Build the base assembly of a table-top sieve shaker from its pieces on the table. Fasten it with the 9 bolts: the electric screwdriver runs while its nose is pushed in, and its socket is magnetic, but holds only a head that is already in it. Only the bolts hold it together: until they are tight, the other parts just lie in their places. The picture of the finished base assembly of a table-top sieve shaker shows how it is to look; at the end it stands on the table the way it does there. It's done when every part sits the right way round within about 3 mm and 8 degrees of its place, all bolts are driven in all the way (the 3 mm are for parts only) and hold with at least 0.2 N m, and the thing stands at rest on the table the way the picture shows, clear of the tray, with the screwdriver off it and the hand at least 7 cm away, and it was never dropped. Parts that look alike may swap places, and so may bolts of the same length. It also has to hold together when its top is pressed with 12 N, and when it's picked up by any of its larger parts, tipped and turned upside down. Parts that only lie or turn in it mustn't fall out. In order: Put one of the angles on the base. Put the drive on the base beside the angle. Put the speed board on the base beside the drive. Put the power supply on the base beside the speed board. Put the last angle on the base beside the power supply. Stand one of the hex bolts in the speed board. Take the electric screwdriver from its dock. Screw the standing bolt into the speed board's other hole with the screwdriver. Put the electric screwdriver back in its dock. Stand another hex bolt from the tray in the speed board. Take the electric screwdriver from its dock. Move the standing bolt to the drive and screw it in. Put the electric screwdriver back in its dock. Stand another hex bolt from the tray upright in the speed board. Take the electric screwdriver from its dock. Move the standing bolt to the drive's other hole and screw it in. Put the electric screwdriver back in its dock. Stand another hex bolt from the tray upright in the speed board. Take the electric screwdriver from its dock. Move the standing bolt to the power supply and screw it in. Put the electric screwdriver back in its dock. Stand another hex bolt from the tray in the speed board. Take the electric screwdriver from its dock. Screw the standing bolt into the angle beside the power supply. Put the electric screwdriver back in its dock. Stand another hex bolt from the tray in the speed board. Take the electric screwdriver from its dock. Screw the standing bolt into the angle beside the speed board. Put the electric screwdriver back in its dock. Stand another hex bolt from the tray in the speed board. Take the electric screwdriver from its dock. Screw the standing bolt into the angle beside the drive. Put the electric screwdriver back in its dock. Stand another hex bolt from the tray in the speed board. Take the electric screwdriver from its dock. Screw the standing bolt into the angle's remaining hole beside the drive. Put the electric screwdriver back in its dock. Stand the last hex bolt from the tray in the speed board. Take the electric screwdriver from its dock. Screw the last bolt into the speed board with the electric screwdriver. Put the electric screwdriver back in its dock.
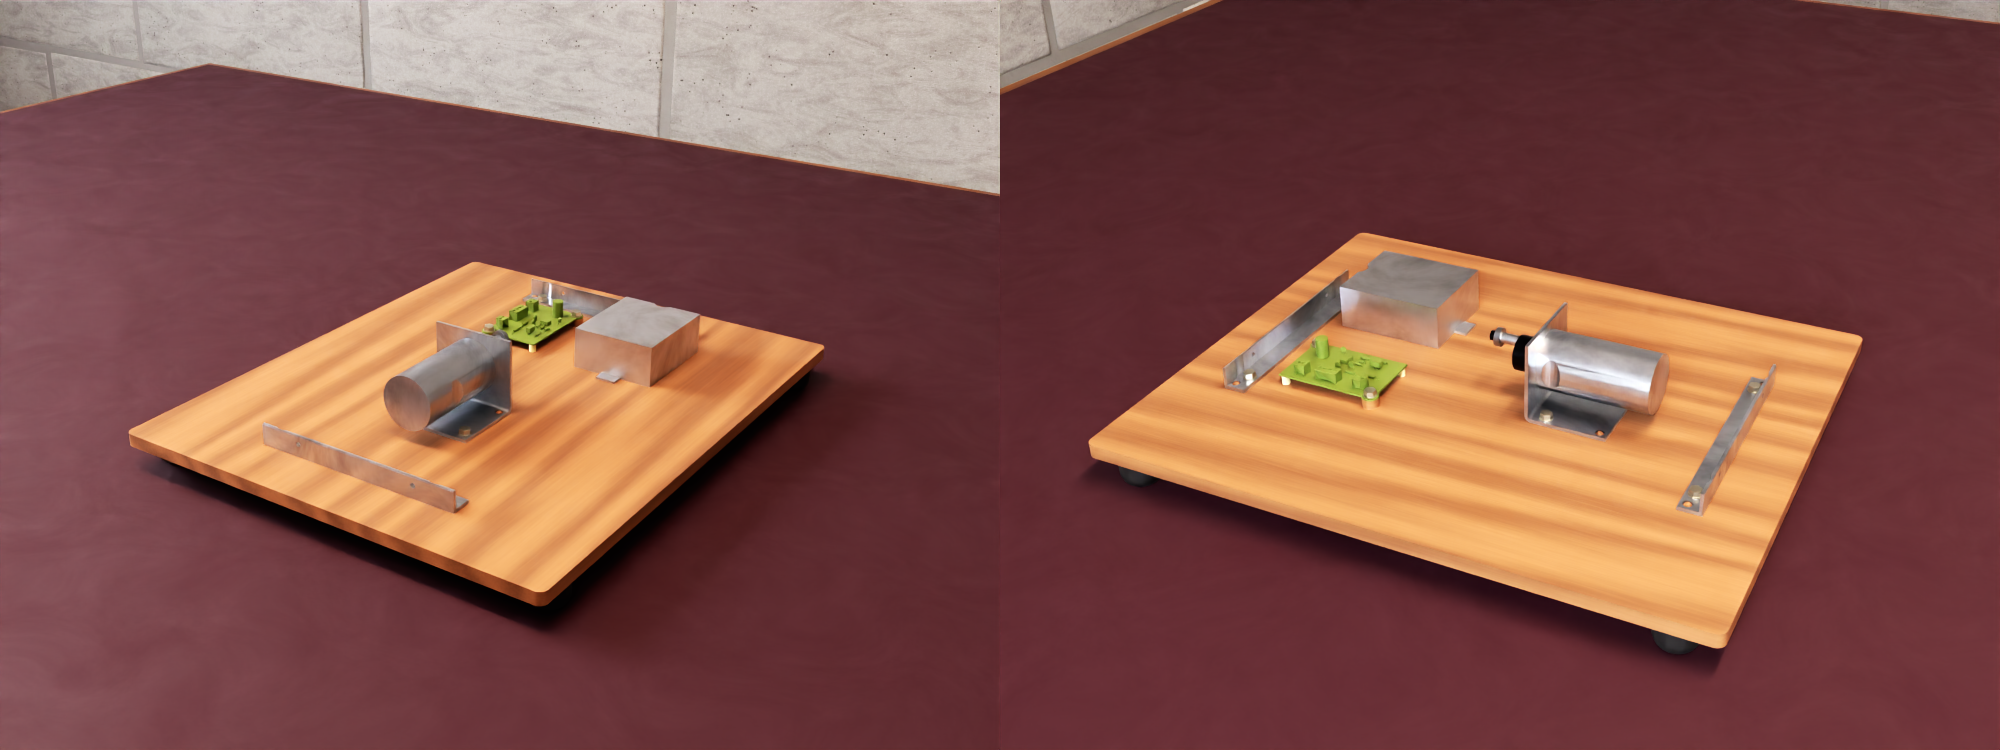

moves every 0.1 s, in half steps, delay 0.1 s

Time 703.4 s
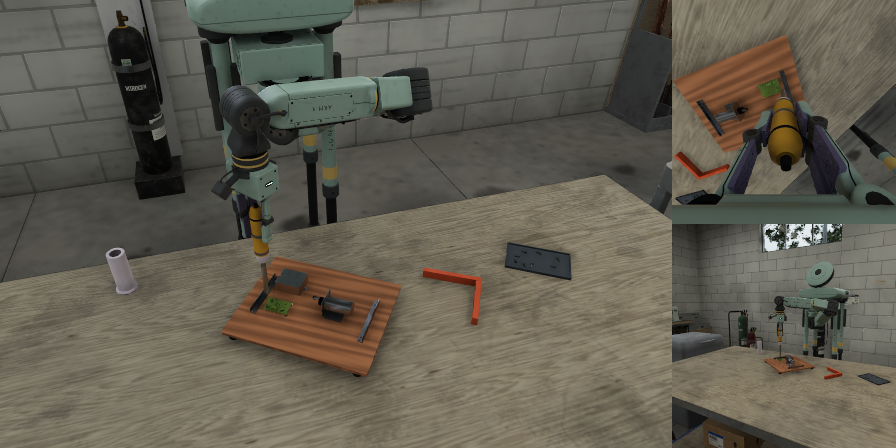C536 R462643445499600502423498564029e536595494

hold
hold
hold
hold
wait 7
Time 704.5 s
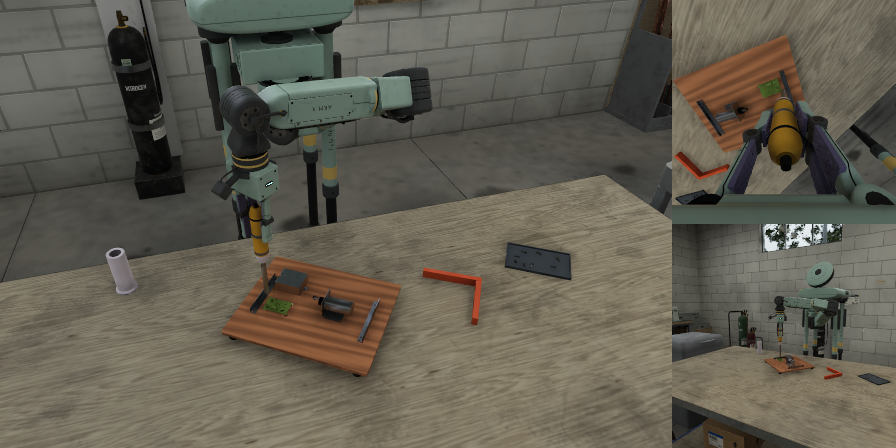C536 R462643445499600502423498564029e536595494

hold
hold
hold
hold
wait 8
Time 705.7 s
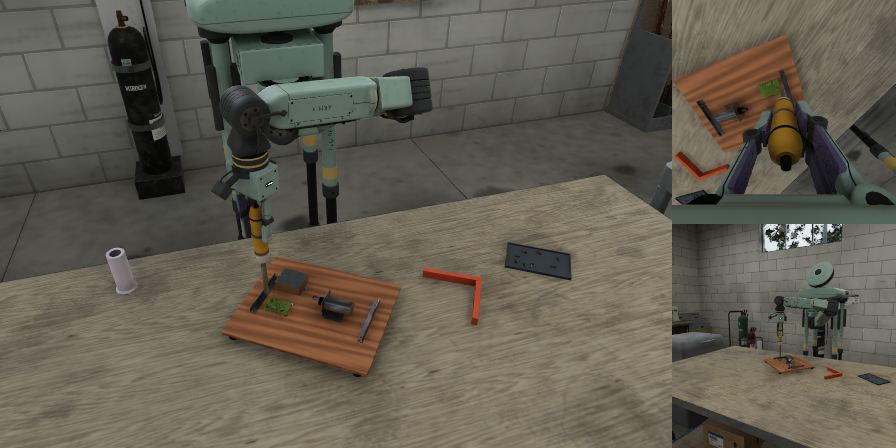C536 R462643445499600502423498564029e536595494

hold
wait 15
R502498499
R505502497
R509504495
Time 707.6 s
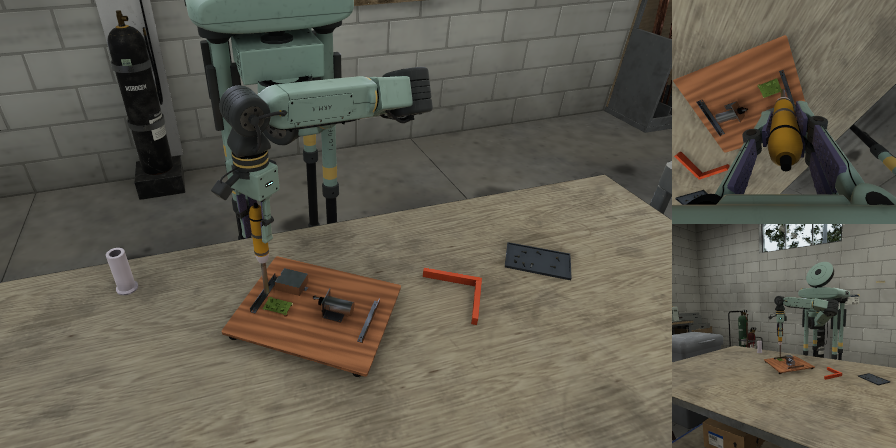C536 R462643444499600502423498564029e537595494

R507504496
R503502501
R501502502
hold
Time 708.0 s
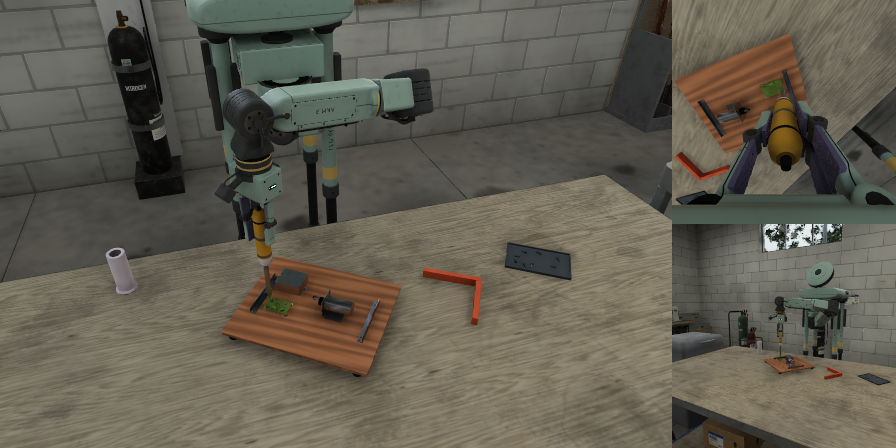C536 R463645444499600502423498564029e537595495

hold
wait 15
R503498501
R505498502499500503500
hold
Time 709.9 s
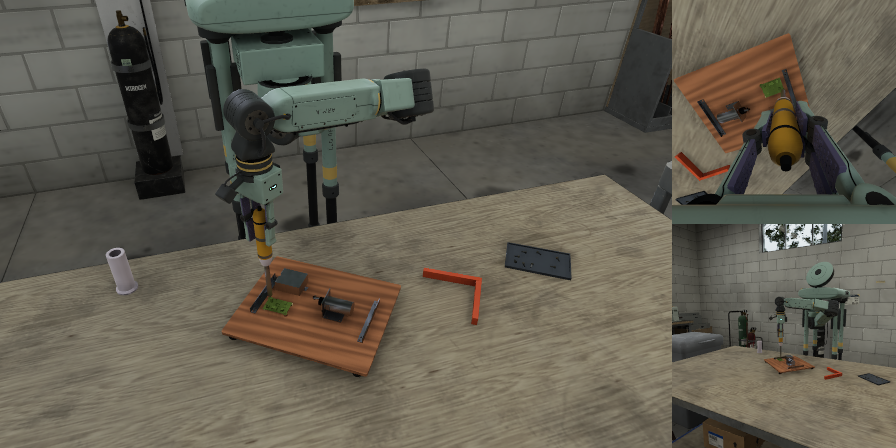C536 R464645444498600501423498564029e538596495

hold
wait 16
R500496500
hold
hold
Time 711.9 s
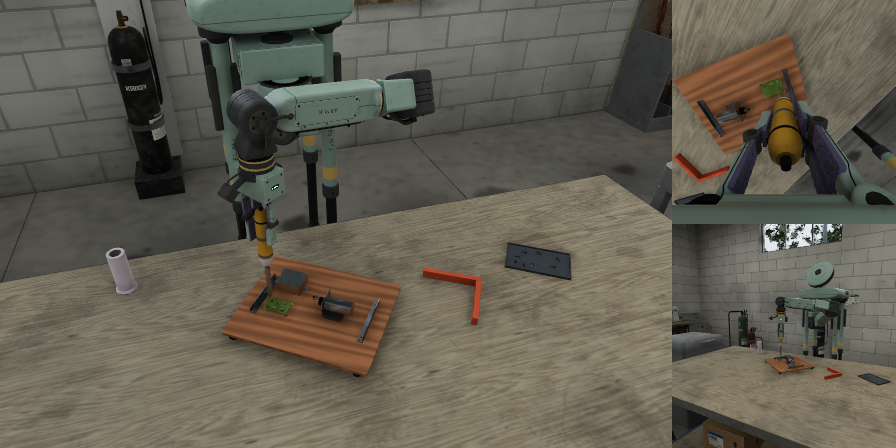C536 R464645444498600501423497564029e538596495

hold
hold
hold
hold
hold
hold
hold
hold
hold
hold
hold
hold
hold
R498498501
hold
R498498501
R498498501
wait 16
R499498503497500499500
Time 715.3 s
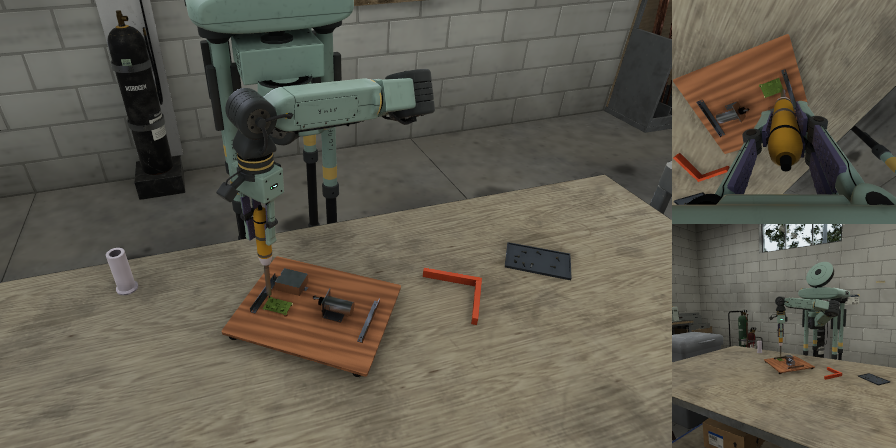C536 R464645444498600501423497564029e538596495

hold
R499498503
hold
hold
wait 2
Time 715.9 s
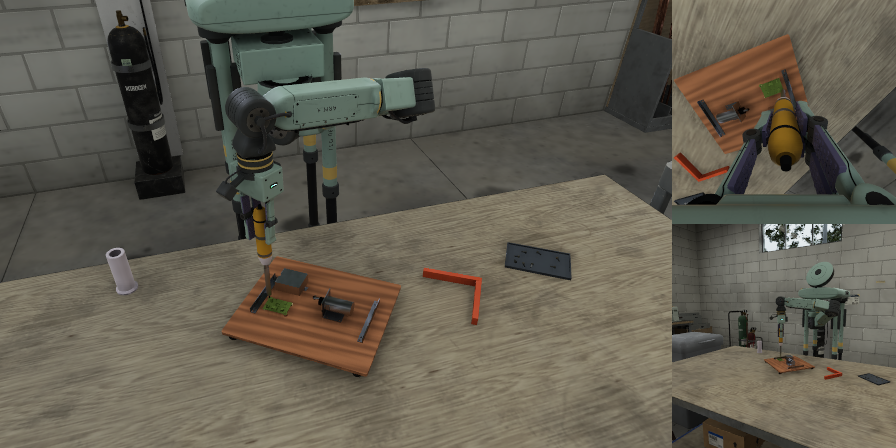C536 R464645445498600500423498564029e538596496

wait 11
R497498499501500497500
hold
hold
hold
